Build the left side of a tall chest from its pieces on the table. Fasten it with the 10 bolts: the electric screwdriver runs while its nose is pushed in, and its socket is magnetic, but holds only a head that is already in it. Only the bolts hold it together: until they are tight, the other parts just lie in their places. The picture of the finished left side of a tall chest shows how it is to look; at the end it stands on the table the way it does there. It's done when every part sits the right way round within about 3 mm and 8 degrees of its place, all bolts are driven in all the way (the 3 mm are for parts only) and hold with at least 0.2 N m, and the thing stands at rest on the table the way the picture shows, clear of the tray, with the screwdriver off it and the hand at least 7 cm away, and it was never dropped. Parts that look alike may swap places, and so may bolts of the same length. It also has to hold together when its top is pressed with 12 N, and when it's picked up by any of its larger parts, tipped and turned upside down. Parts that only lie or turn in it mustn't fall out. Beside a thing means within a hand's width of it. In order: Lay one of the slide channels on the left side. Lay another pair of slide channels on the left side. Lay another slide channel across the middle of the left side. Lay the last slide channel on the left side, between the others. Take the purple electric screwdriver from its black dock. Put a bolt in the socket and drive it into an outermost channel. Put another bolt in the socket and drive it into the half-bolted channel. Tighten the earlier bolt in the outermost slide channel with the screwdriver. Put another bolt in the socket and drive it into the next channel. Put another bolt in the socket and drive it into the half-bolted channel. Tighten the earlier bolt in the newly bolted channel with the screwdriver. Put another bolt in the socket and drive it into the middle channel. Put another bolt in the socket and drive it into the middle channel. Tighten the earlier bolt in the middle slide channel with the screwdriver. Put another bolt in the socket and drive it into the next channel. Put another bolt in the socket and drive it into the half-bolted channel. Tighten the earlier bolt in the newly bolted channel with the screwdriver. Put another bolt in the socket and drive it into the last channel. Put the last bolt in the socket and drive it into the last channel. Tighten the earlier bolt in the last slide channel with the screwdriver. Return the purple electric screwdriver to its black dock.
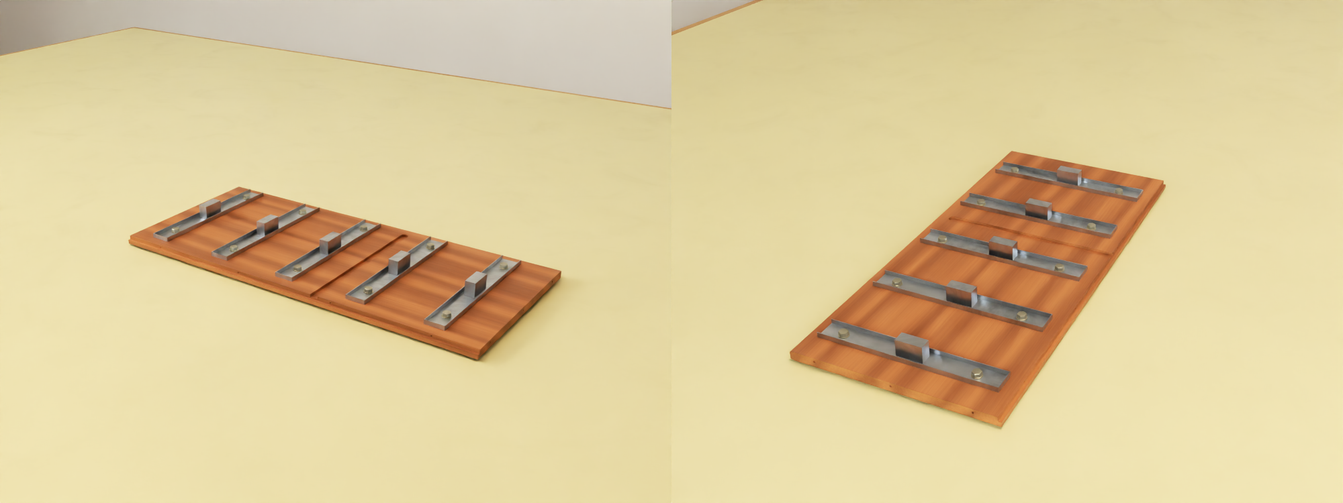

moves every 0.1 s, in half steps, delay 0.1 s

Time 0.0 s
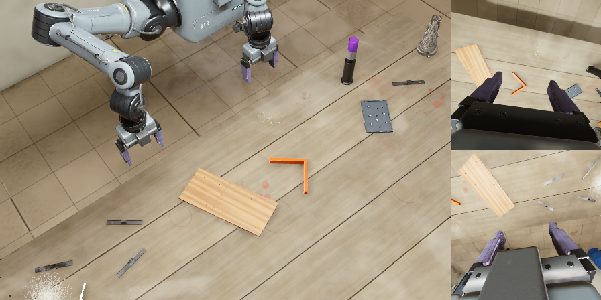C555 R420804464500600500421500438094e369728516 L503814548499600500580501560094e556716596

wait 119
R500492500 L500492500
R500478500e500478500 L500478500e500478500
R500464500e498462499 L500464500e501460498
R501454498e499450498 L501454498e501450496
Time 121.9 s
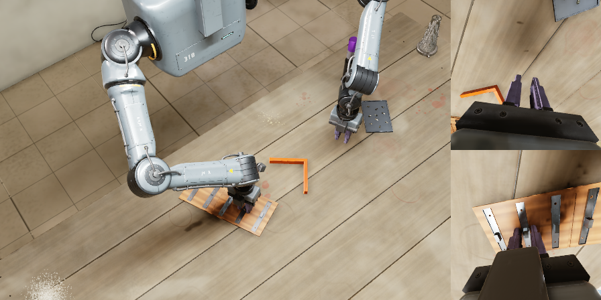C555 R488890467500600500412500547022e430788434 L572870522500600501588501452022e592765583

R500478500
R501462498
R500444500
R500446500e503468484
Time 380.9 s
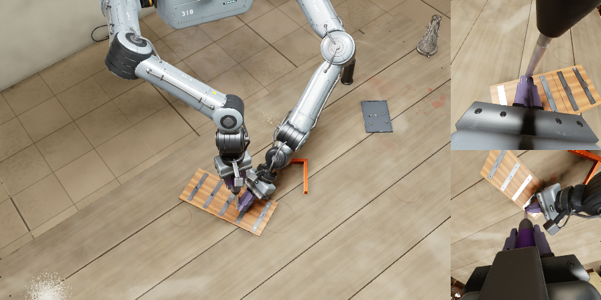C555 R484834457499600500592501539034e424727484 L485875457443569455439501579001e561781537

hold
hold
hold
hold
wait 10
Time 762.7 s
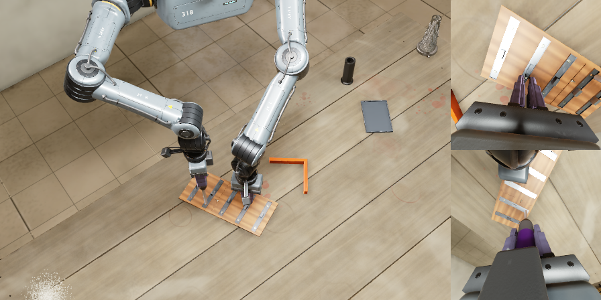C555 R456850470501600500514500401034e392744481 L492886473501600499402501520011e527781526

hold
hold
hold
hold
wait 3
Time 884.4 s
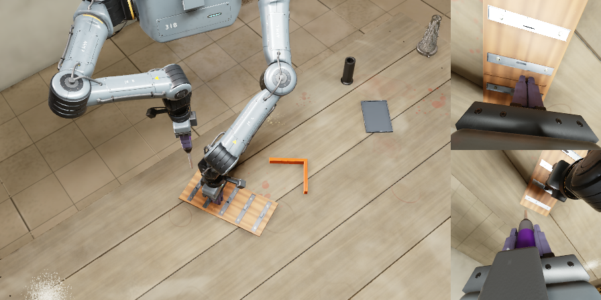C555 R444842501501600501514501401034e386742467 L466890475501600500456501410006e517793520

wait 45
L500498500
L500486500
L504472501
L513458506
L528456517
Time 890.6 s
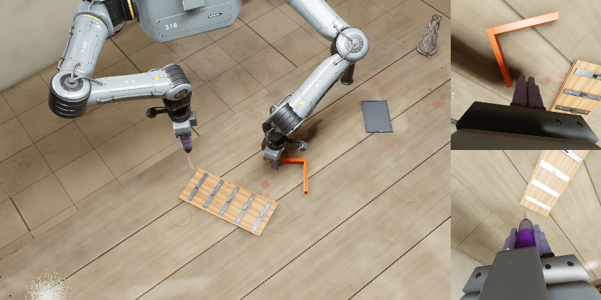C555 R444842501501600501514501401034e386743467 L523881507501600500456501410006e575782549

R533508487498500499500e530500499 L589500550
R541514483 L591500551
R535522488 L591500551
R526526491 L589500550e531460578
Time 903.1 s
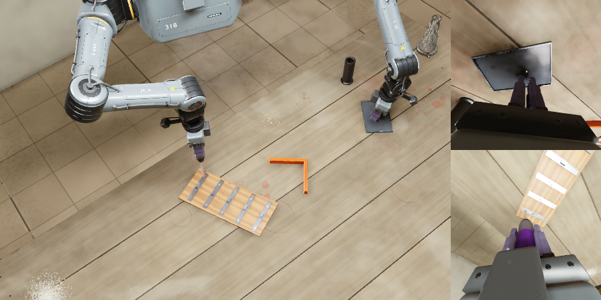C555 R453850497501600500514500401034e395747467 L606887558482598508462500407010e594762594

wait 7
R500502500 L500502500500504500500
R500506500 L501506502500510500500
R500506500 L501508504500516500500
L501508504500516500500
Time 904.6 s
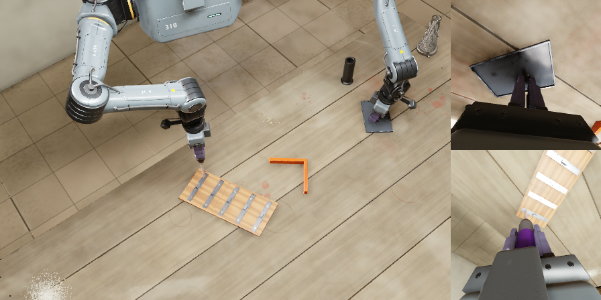C555 R453852497501600500514500401034e395748467 L606890559483598510452500412010e593764592

hold
hold
R501500498
hold
hold
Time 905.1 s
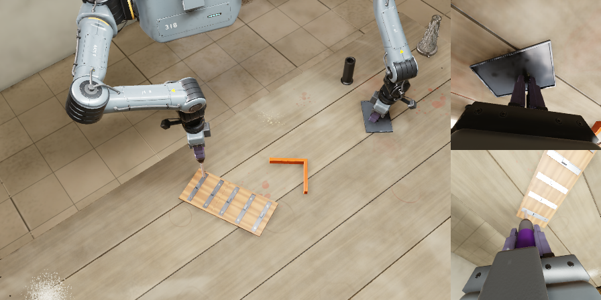C555 R453852497501600500514500401034e395748467 L606890559483598510452500412010e593764592

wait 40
R500500500 L500502500
hold
hold
R498500499
R499500498
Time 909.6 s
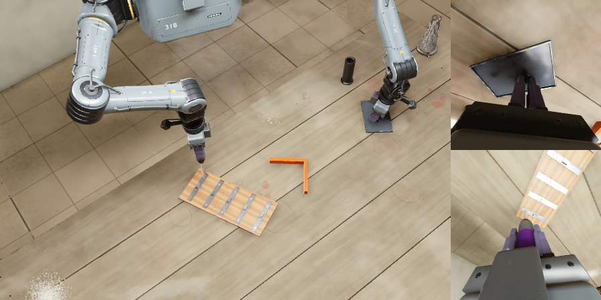C555 R453852497501600500514500401034e395749467 L606890559483598510452500412010e593764592

R501498498 L498502499
R502498499
hold
R502498501 L500502500
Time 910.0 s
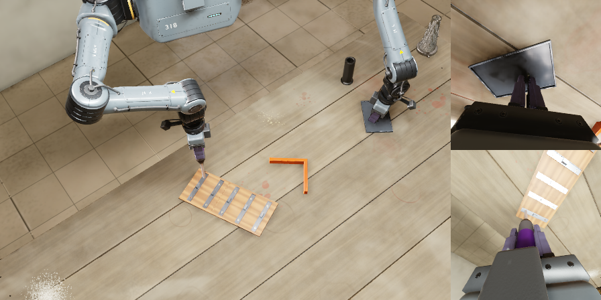C555 R453852497501600500514500401034e395749467 L606891559483598510452500412010e593764592

R501500502
R499500502
L500502500500502500500
hold
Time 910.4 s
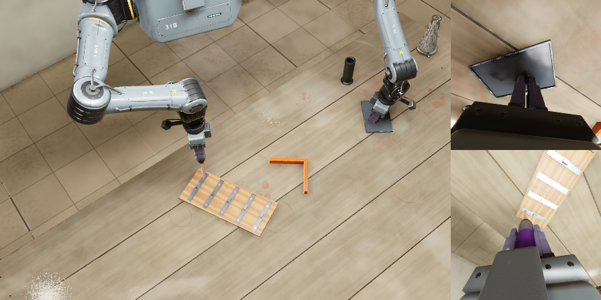C555 R453853497501600500514500401034e396749467 L606891559483598510452500412010e593765592

R501500498
L501502498500500500490
hold
hold
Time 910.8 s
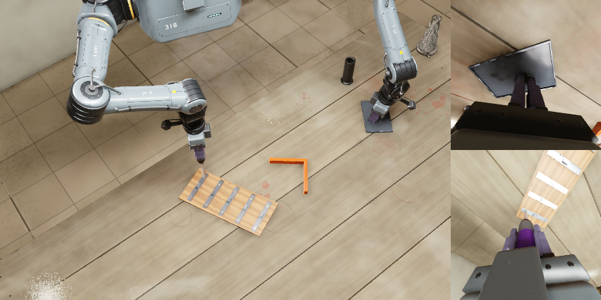C555 R453853497501600500514500401034e395749467 L606891559483598510451501413010e593765592

hold
hold
L498502499
hold
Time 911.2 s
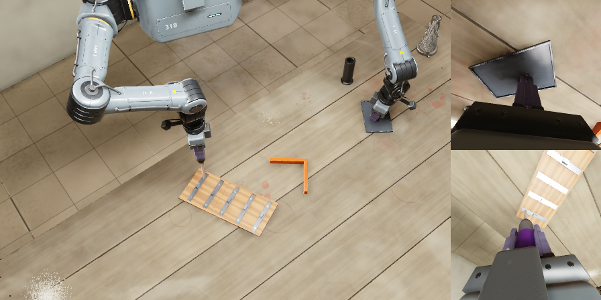C555 R453853497501600500514500401034e395749467 L606891559483598510451501413001e593765592

hold
hold
hold
hold
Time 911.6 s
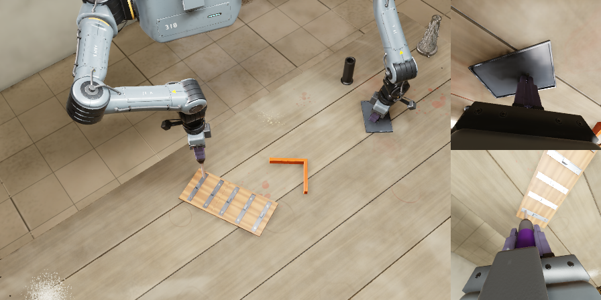C555 R453853497501600500514500401034e395749467 L606891559483598510451501413002e593765592

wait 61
L498498499
R500502500 L498488499
R500504500 L500474500
R500506500 L497454497500502500500
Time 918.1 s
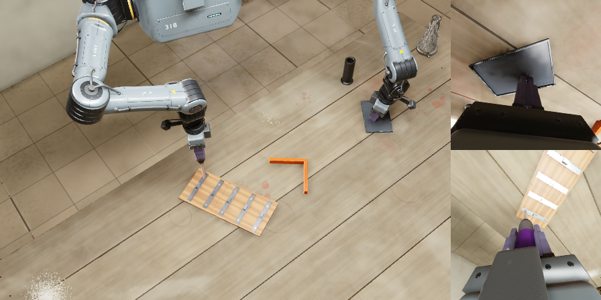C555 R453853497501600500514500401034e395749467 L605887558483598510451501413002e594763593

R500508500 L486446492497508503500
L465458479494520506500
R500506500 L441476467491530510500
L423492458488538513500
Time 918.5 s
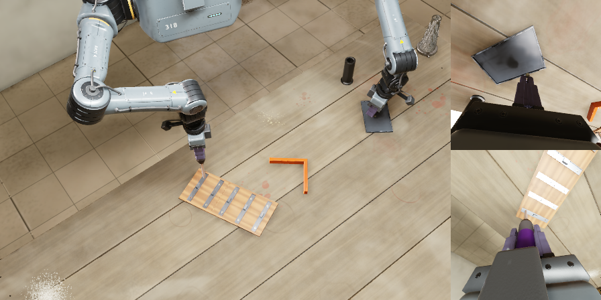C555 R453853497501600500514500401034e396749467 L598879554480598508439494421002e594758597

R500506500 L414498453485546514500
L411500450483548514500
R499506502 L411500450481546513500
L411500450479546513500
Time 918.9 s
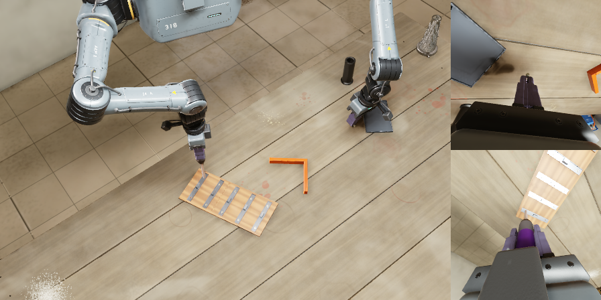C555 R453853497501600500514500401034e396749467 L578879543472596505417479449002e594760593

R498506499 L411500450479546513500
L411500450478544512500e498514466
R500506500 L411500450478544512500
L411498450478544510500
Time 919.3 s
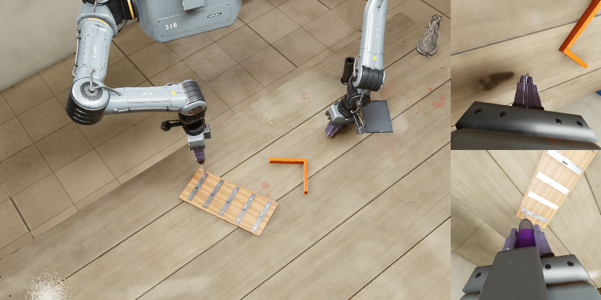C555 R453853497501600500514500401034e395749467 L558879532464593500408465485002e593764586

L411498450476544509500
L413498450474544509500
L411498450474544511500
L411500450472544508500
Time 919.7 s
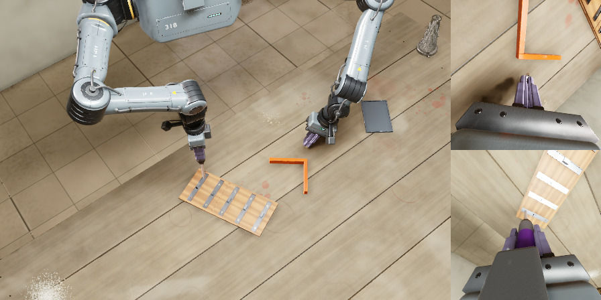C555 R453854497501600500514500401034e396749467 L535878519456590496414459529002e591770577

L413500449472542508500
L413500450472540508500e480522448
L413500450470540508500
R500502500 L411500450469542505500
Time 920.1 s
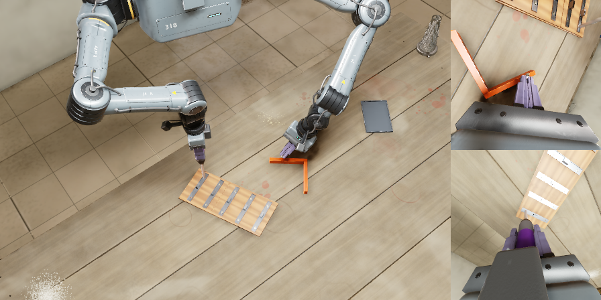C555 R453854497501600500514500401034e396749467 L517879509449586492429463560002e586775565

R500500500 L410500452469540505500
R500500500 L413498450467540505500
R500500500 L415498451467540505500
L415498451467536505500
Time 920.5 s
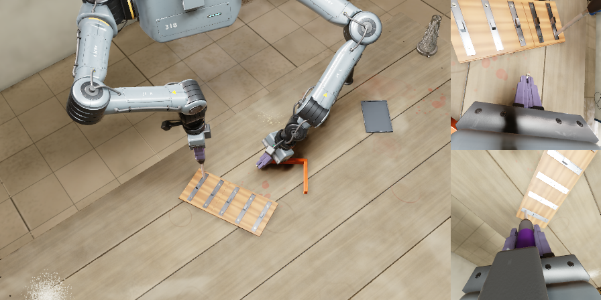C555 R453853497501600500514500401034e395749467 L497878499443581489454479586002e578781553

L422500455469532505500
L436502464474528503500
L450506472480520502500
L458516479487514502500
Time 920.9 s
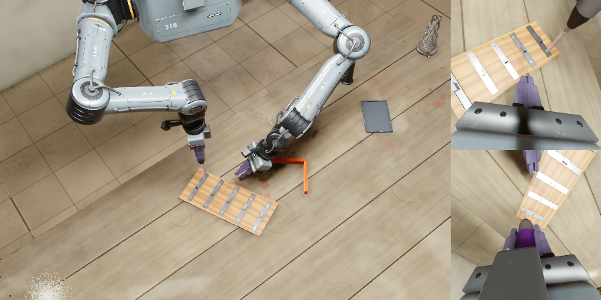C555 R453853497501600500514500401034e395749467 L482879490438577486474497596002e570785545

L463524485491510502500
L470530489494504500500
L477532493
L486524498
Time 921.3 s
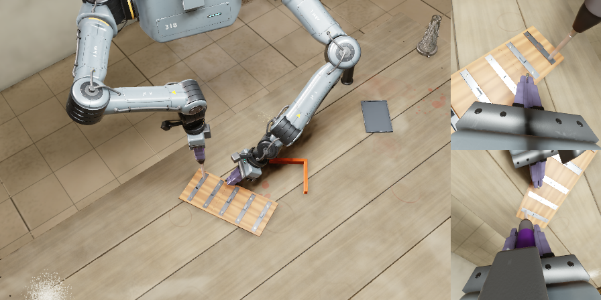C555 R453853497501600500514500401034e395749467 L475885488437576485478501598002e564790541

L492514498
L498512499
L498510499
L498506499
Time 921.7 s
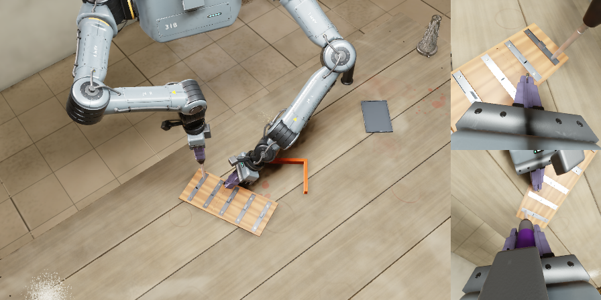C555 R453853497501600500514500401034e395749467 L473888487437576485478501598002e562791541

L498506499
hold
hold
L500506500
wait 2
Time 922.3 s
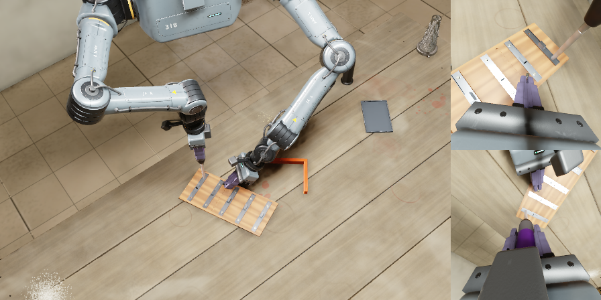C555 R453853497501600500514500401034e395749467 L473888487436576485478501598002e562791540

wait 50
R500500500500496500500
R500498500500492500500
R500488500501494498500
R500476500
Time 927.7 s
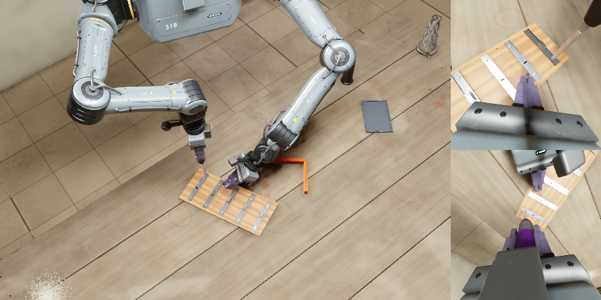C555 R453853497501600500518500402034e395749467 L473888487436576485478501598002e562792540

R500462500500500500500
R500450500 L500504500
R498440499500504500500 L498496501
R501434498500506500500e491452502 L495484503499500502500
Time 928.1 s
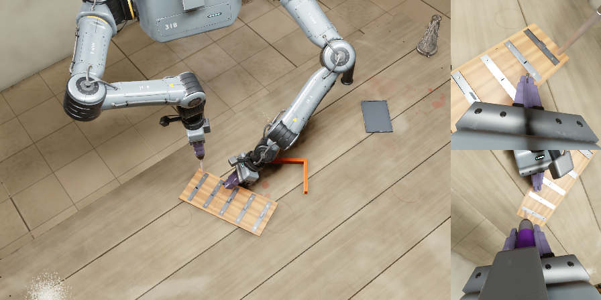C555 R453842497502600500517500401034e393742467 L473888487437576485478501598002e562791541

R501448498500504500500 L484472510497500510500e515492507
R500466500500504500500 L473470521496500520500
R498484499 L453476532492500533500
L440482540490500541500
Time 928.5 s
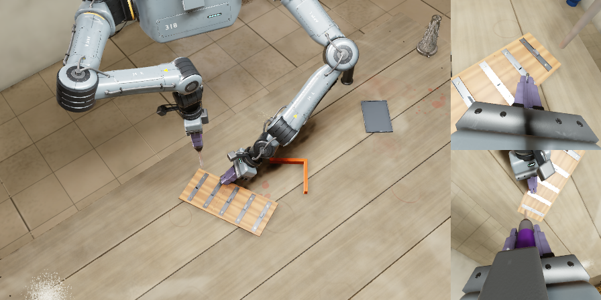C555 R453834497502600500514500401034e392736467 L467882492426565483478501598002e565793545

R500498500 L445484538491500537500
L455486526493500529500
L465486510497500518500
L472488502498500508500
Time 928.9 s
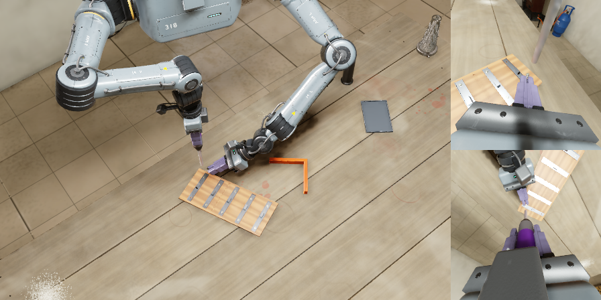C555 R453834497501600500514500401034e392736467 L457879498414547480478501598002e563799551

L486494498
L496498501
hold
hold
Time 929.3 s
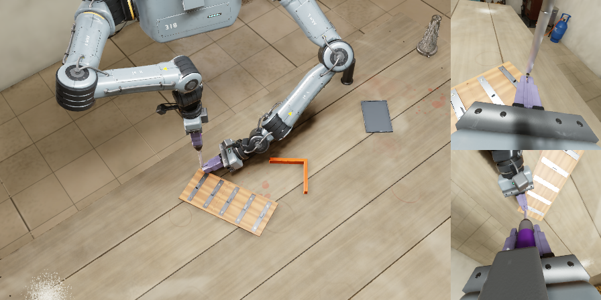C555 R453834497501600500514500401034e392736467 L454877498413545480478501597002e562800551

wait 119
L501498498
L501496498
L501494498
L501492498
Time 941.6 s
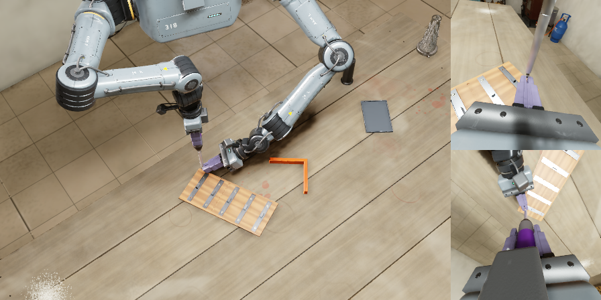C555 R453834497501600500514500401034e392736467 L454877498413546480478501597002e563799551

L500492500
L500494500
L500496500
hold
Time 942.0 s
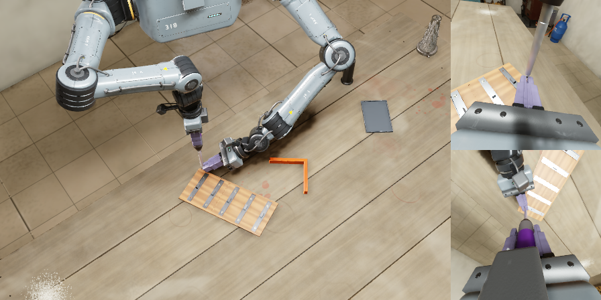C555 R453834497501600500514500401034e392736467 L454875498413546480478501597002e563799551

L500498500
hold
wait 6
R500500500500496500500
R500500500500466500500 L500498500
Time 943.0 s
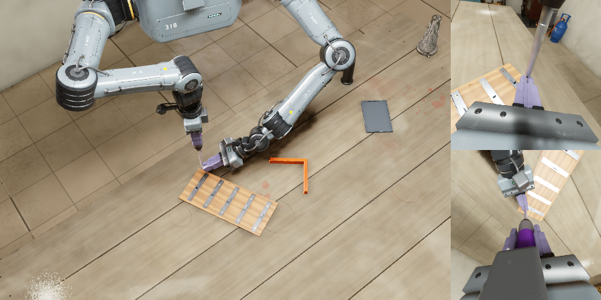C555 R453834497501600500514500401034e392736467 L454875498413546480478501597002e563799551

R500500500500430500500 L500496500
R500498500500410500500e508484502
R500500500498406499500
R500500500498406499500
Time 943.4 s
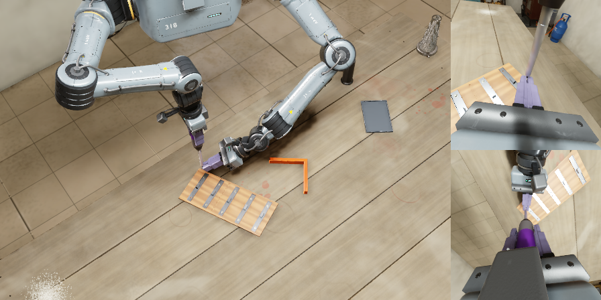C555 R454833497501600501564500423034e393733467 L454875498414546480478501597001e563798551

R498500499500406500500 L500498500
R500500500500406500500e510484503 L501496498
R500500500500404500500
R500498500500404500500
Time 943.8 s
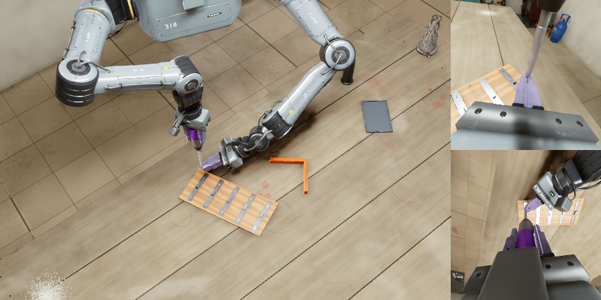C555 R454833498500600501599500485034e394730468 L454875498413546480478501597001e563798550

R500500500500408500500e510484503
R500500500500440500500
R500498500500478500500 L500498500
hold
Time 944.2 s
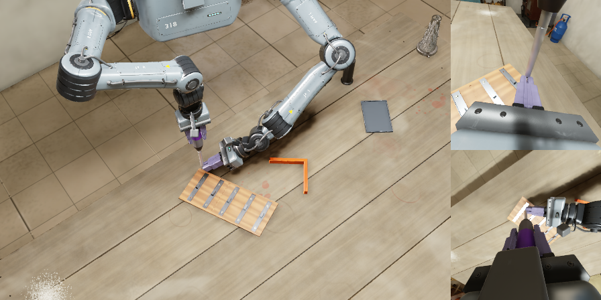C555 R454834498500600501592500539034e395728468 L454875498413546480478501597002e563798550

hold
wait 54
L500500500500500500515
L500500500500500500508
hold
